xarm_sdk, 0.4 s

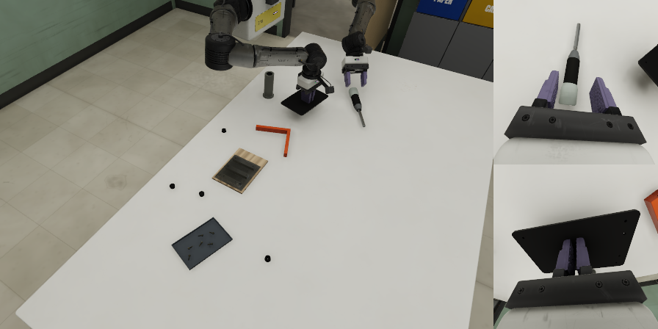R 502 -320 79, 0 0 -100, -13 -99 0, 8. L 606 -109 76, 51 -64 -57, -78 -62 0, 54. Base. Camera 959 -1298 865, -41 53 -74, 79 61 0
right.set_servo_cartesian([502.1, -320.2, 79.5, -179.9, 0.0, -7.7])
right.set_gripper_position(69)
left.set_servo_cartesian([605.8, -108.6, 76.0, 179.5, -55.1, -51.0])
left.set_gripper_position(485)
base.move(0.0, 0.0, 0.0)

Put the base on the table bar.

right.set_servo_cartesian([514.9, -412.6, 82.0, -180.4, 0.1, -4.7])
right.set_gripper_position(0)
left.set_servo_cartesian([606.5, -108.6, 76.0, 179.7, -55.1, -51.0])
base.move(0.0, 0.1, 0.0)
